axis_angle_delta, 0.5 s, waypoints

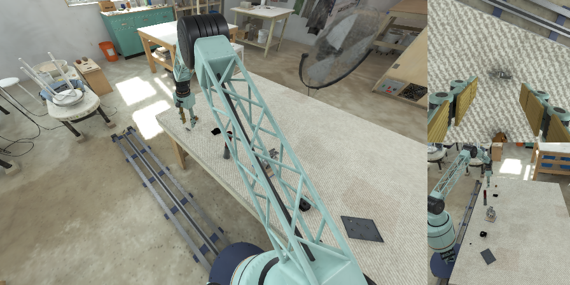R 820 581 67, -1 0 -100, 35 94 0, 72. Base. Head 12 50. Camera 55 226 820, 63 13 -77, 21 -98 0

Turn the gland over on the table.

position: -0.2 0.2 -4.0; rotation: 0.09 -0.79 0.61 0.8; gripper: 6.2
base: 0.0 0.0 0.0
